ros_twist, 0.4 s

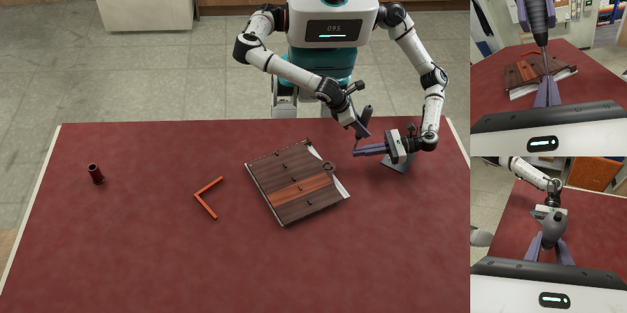R 505 83 212, -1 64 -76, 100 2 0, 31. L 505 81 85, 0 -97 -24, -100 0 0, 2. Base. Camera 1405 -359 1235, -61 -1 -79, 0 100 -2

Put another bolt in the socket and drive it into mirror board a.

right_twist: {linear: {x: 0.003, y: 0.001, z: -0.003}, angular: {x: 0.00, y: 0.02, z: -0.20}}
right_gripper: {position: 0.000}
left_twist: {linear: {x: 0.000, y: 0.000, z: 0.000}, angular: {x: 0.00, y: 0.00, z: 0.00}}
left_gripper: {position: 0.004}
cmd_vel: {linear: {x: 0.000, y: 0.000}, angular: {z: 0.000}}
